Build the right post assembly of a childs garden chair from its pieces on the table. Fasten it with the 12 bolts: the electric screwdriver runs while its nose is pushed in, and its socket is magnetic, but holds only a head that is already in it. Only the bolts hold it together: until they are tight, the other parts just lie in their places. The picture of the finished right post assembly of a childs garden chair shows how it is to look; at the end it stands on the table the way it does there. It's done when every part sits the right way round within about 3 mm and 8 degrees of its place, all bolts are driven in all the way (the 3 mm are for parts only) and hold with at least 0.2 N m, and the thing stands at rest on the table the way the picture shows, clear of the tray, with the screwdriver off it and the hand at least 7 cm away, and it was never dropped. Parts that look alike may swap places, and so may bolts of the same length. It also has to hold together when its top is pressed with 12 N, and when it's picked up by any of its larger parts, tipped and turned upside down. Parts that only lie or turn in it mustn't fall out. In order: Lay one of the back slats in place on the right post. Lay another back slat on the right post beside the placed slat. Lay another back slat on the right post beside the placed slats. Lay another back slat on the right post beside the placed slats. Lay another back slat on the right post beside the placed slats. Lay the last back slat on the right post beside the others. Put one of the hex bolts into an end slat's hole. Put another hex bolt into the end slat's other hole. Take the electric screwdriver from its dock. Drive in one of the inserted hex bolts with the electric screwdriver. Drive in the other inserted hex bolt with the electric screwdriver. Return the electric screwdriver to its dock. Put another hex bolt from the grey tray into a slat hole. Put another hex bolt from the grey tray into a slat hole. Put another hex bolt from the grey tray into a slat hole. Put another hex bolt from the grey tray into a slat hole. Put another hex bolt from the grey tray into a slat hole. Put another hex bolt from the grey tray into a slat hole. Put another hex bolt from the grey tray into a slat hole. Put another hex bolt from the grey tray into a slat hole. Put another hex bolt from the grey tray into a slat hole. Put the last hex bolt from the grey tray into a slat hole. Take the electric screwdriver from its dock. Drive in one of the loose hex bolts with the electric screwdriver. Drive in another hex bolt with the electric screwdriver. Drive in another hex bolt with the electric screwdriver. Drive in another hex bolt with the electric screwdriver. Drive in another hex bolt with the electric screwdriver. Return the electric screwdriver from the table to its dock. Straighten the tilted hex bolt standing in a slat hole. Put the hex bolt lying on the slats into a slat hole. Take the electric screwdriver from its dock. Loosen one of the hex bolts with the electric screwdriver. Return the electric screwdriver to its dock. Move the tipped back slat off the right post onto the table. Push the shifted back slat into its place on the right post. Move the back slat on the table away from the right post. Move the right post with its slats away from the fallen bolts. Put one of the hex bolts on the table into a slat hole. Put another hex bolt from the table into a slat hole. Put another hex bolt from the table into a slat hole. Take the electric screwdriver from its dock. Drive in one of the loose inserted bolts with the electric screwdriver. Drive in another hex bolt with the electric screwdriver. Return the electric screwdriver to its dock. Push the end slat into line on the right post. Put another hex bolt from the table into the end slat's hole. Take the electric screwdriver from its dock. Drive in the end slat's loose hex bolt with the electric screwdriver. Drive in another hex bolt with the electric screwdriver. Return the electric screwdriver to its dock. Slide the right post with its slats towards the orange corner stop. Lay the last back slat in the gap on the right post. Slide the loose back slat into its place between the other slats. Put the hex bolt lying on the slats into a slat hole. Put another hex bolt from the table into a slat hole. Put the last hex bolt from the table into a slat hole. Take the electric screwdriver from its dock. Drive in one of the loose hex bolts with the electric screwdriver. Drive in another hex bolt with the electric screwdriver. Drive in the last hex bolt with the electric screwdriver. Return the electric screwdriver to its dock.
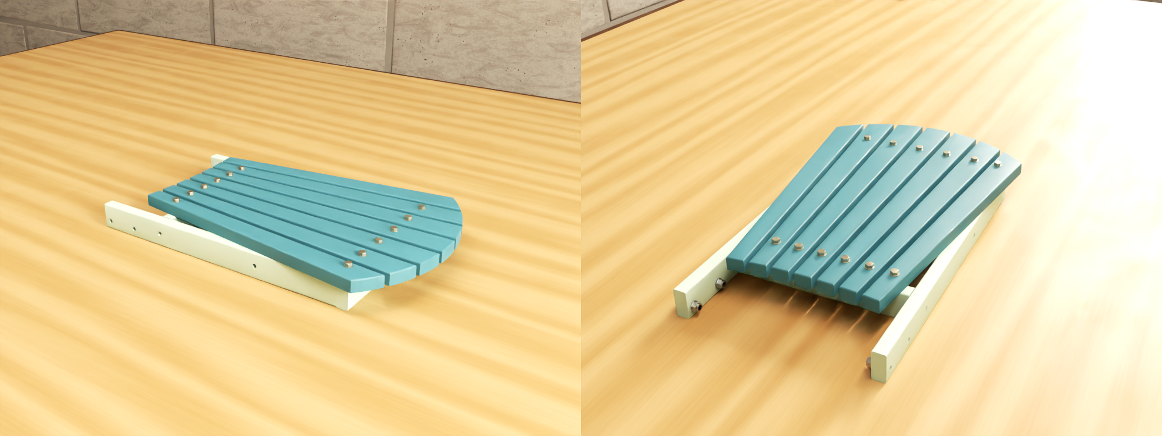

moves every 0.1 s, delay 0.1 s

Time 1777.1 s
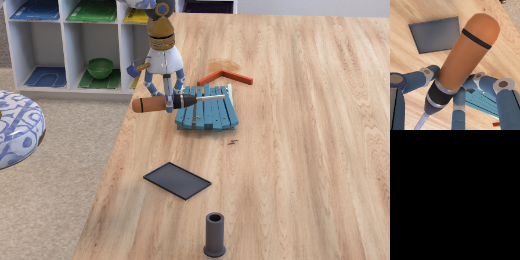C529 R484676604505600508488493599027t500468646i510513641m490513642e408581581

R497488484500529503500m510483491
R497489484500528503500
R496489484500528502500i491485492
R496489483501529502500
R496488484501529502500
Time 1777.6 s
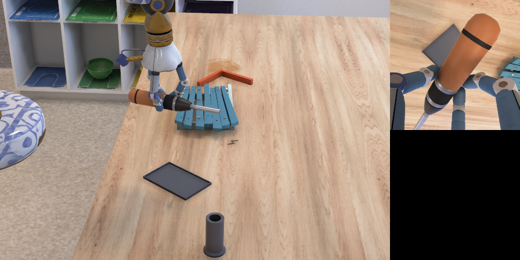C529 R483671596504600507540492591027t500468646i510513641m490513642e405578583

R496489485500529503500
R497489485500529503500
R497489485500529502500
R496489484500529502500m510482491
R496489484500528502500
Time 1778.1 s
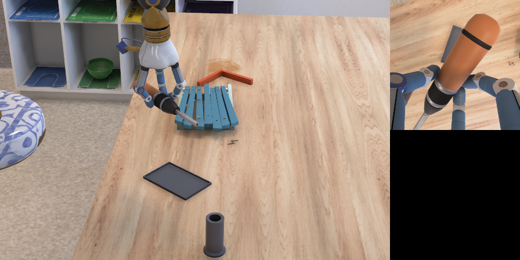C529 R481665587503600505584494554027t500468646i510513641m490513642e402576585

R496489484500528502500m509482491
R496489485500529502500t500527489
R496489485500529502500
R496489484500529502500
R496489483500529502500
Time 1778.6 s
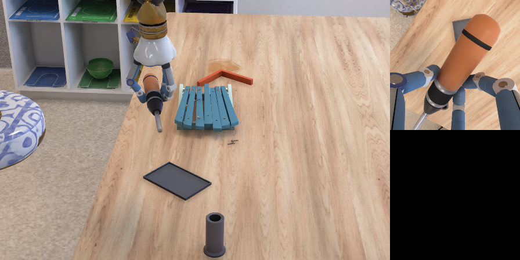C529 R480660579502600505599497510026t500468647i509513641m490513642e400575586

R496489484500529502500i492485493
R497488485500529502500t500527489i490487492m512486490
R497488485500529502500
R496489484500529501500
R496489484500529501500t500526489i490486491
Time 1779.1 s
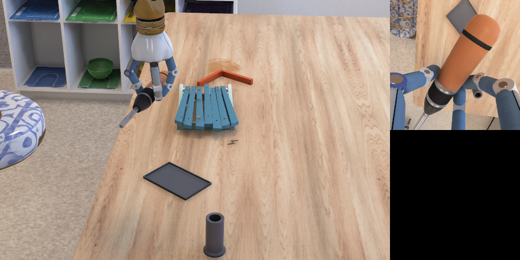C529 R478655570501600504588501453026t500469647i509513641m491513641e400574587

R496488484500529501500
R497489484500528502500
R497489484500529502500i490486492
R497489484499529501500
R496489484499529501500
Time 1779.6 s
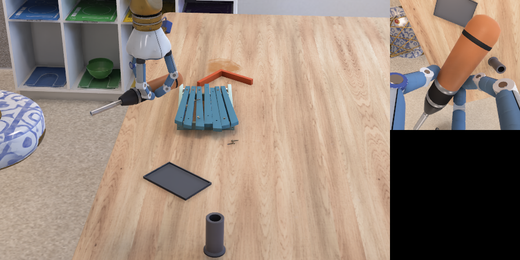C529 R477650562501600503557502418026t500469647i509513641m491513641e400575587

R496489484499529501500
R497489484500529501500
R497489485500529501500m511485491e501502495
R496489485499529501500
R496490484499529501500
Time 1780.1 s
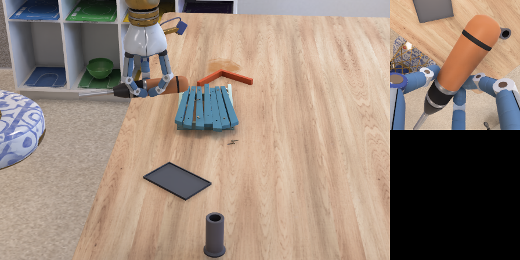C529 R476645554501600502508502400026t500469647i509513641m491513641e401575586

R496489485500529501500
R496489485500528500500
R496489485499527500500
R497491489499521500500m510484491
R498496495500510501500
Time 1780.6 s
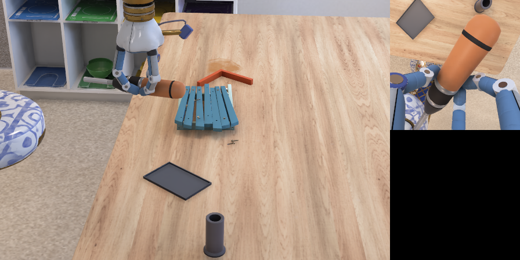C529 R474640546501600501458501409026t500469647i509513641m491513641e402577585

R499498499
R500499500500500500500m511486491
hold
hold
Rm511485491
hold
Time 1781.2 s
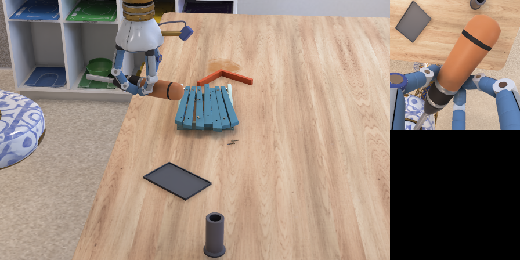C529 R474640545500600501454501411026t500469647i509513641m491513641e403577584

R500499500
R504502495499500498500
R510508488498499496500
R516513480496498493500
R521516473494498489500
R523517468492498486500
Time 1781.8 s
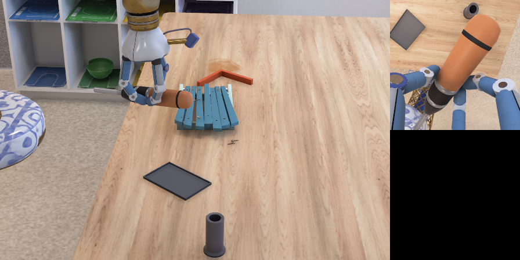C529 R481645537510599496456501410026t500469647i509513641m491513641e405579582

R522516465491499484500
R521513463490499481500
R518509463488499479500
R516505466487501477500
R514503471487502477500
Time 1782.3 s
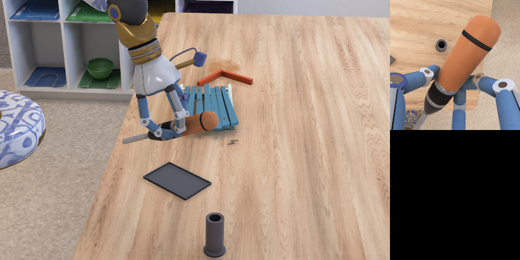C529 R494652519542589481457501410026t500469647i508513641m491513641e403579578

R513501477487502476500e482494492
R512500482486503477500e481495488
R513498488486503477500
R515497495486503477500
R515496499486503478500e498504492
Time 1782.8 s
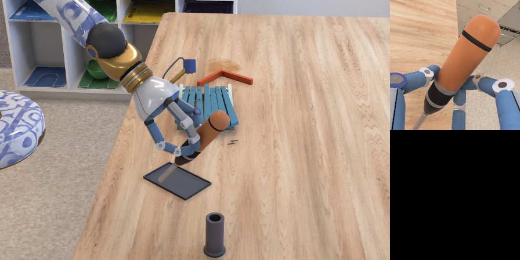C529 R502653511570562463453501412026t500469647i508513641m491513641e397578573

R515494504487502479500e510504502
R516491512488500480500
R513489514488499481500e517505508
R509487515489499483500
R506486518490499484500
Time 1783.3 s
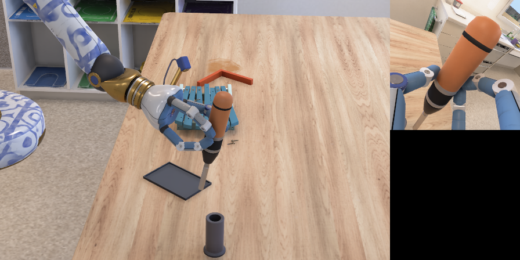C529 R510647515586522453452500412025t500469646i507513640m491513641e402580574

R502484519492499486500
R499485518493498489500
R498487515495498492500i492486493
R498491510497499495500
R499494505
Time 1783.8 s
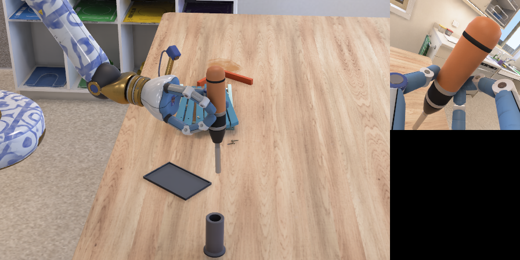C529 R509640523589501454454500411025t500469646i507513640m492513641e403580576

R499498502499500499500
hold
hold
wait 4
R500500500
R500504500
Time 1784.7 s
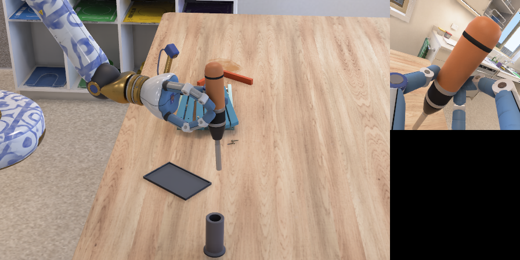C529 R509640524589500454454500411025t500469646i507513640m492513641e403580576

R500510500
R500517500
R500523500
R500527499
R500528499
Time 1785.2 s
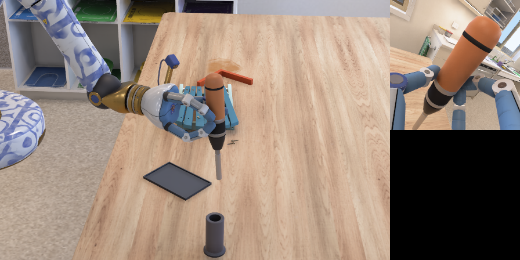C529 R509649524589500454454500411025t500469646i507513640m492513641e408586572

R500526500i493485493
R500522501
R500515500
R499508500
hold
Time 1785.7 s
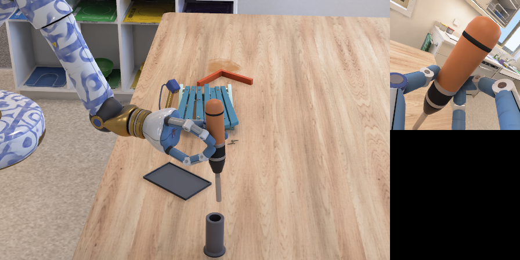C529 R510660523589500454454500411025t500469647i507513640m492513641e413592569

hold
hold
R500499500
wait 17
Rm510485491
hold
hold
hold
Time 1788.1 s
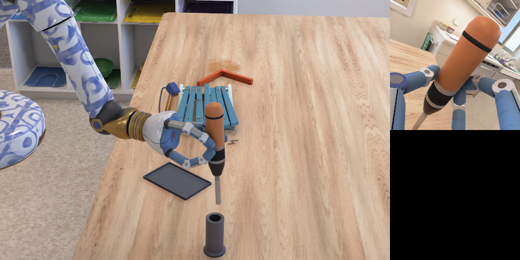C529 R510661523589500454454500411025t500469647i507513640m492513641e413592569

hold
hold
hold
hold
hold
hold
hold
Ri493484493
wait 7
R500500500
R500501500501500501500
R500503500501500502500
R500505500500500502500
R500507499500500502500
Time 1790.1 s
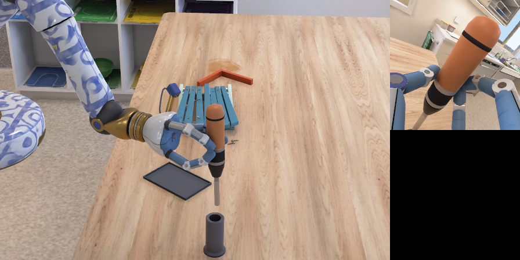C529 R510662523589502454454500411025t500469647i507513640m492513641e413592569

R500505499500500502500
R500503500
hold
hold
hold
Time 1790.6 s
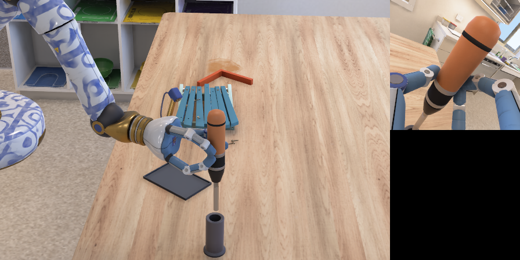C529 R510664523589504454454498411025t500469647i507513640m492513641e414593568

hold
hold
hold
hold
hold
hold
hold
Rm509485492
Ri494484493
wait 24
R499499500
R500501500
R500503499501500500500
R501505498501500501500
R501506498501500501500
R501505499
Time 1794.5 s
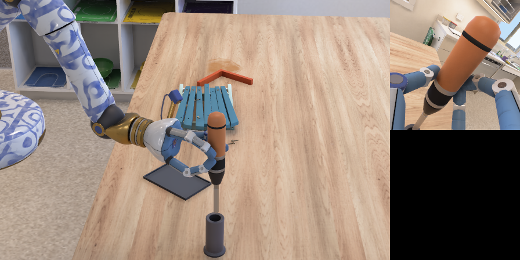C529 R510666523589504454454499411025t500469647i507513640m492513641e415594568

R500503499501500500500
hold
hold
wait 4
R500500500t500527488
R500503500
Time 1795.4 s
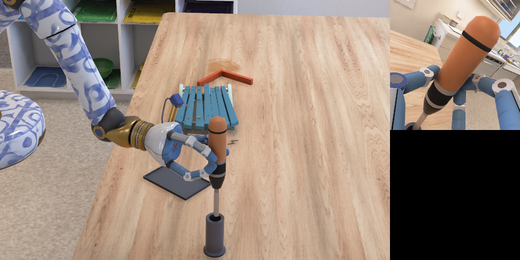C529 R510668522589505454454499411025t500469647i507513640m492513641e415595567

R500505500
R500505501i494483493
R500504501
R500505500
R499505500
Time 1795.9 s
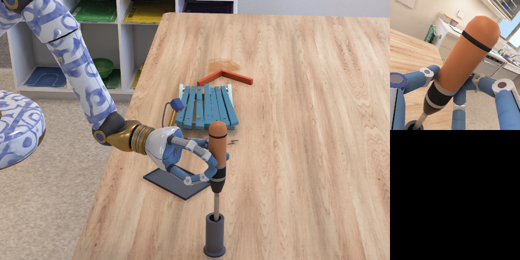C529 R511671522589505454454499411025t500469647i508513640m492513641e417597566

R499505500
R499505500
R500505500
R500505500
R500505500
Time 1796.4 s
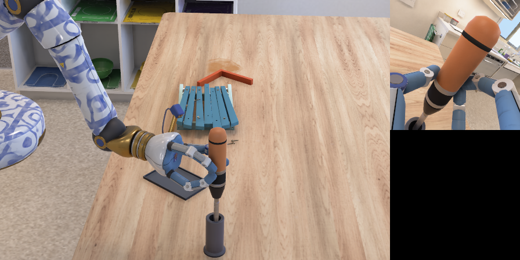C529 R511674522589505454454499411025t500469646i508513640m492513641e418600565

R499505500
R499504500
R499504500
R500505500
R500505500m508485492
